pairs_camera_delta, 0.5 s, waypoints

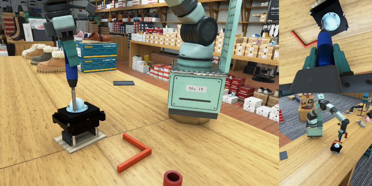R -199 -97 579, 14 90 41, -49 -30 82, 34. Camera 389, 4 -95 -32

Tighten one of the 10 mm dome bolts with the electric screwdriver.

position x=+0 y=+1 z=+0 rotation rx=-0.1 ry=+0.0 rz=-0.1 grip=-10
